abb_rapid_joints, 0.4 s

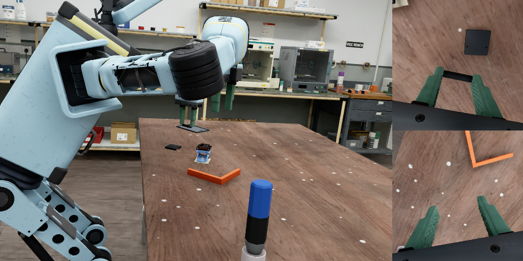R joints 134 62 -80 119 -73 106 116, 423 -295 259, 0 0 -100, 83 56 0, 58. L joints 106 36 -73 110 -98 102 -73, 477 150 109, -1 1 -100, -59 81 1, 42. Torso joints 354. Base. Camera 5 -1199 422, 35 91 -23, 94 -34 7
T_ROB_R: MoveAbsJ [134.4,62.1,-79.7,118.6,-73.2,106.0,116.1], vmax, fine, tool0;
T_ROB_R: g_MoveTo 57.8;
T_ROB_L: MoveAbsJ [106.0,36.0,-73.2,109.5,-98.4,101.7,-72.8], vmax, fine, tool0;
T_ROB_L: g_MoveTo 41.8;
Set_torso [354.4];
Set_base [0.0,0.0,0.0];

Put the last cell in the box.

T_ROB_R: MoveAbsJ [135.9,75.9,-80.5,119.0,-74.3,109.0,108.4], vmax, fine, tool0;
T_ROB_R: g_MoveTo 54.0;
T_ROB_L: MoveAbsJ [108.8,21.3,-76.5,101.1,-99.4,101.0,-97.0], vmax, fine, tool0;
T_ROB_L: g_MoveTo 28.9;
